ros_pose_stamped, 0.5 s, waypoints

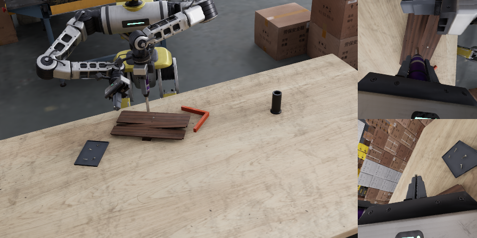R 460 -101 151, 97 -2 -26, -19 -72 -67, 2. L 436 19 208, 0 0 -100, -98 21 0, 33. Base. Camera 1942 86 1139, -81 3 -59, 9 99 -7
right_pose: {position: {x: 0.4597, y: -0.1006, z: 0.1508}, orientation: {x: -0.733, y: 0.304, z: -0.566, w: 0.223}}
right_gripper: {position: 0.0018}
left_pose: {position: {x: 0.4360, y: 0.0185, z: 0.2083}, orientation: {x: -0.627, y: 0.779, z: 0.000, w: 0.000}}
left_gripper: {position: 0.0334}
base: {forward: 0.0000, left: 0.0000, turn_left: 0.000}

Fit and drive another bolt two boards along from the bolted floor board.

right_pose: {position: {x: 0.4033, y: -0.0320, z: 0.1408}, orientation: {x: -0.753, y: -0.180, z: -0.595, w: 0.218}}
right_gripper: {position: 0.0000}
left_pose: {position: {x: 0.4358, y: 0.0186, z: 0.2092}, orientation: {x: -0.627, y: 0.779, z: 0.000, w: 0.000}}
left_gripper: {position: 0.0153}
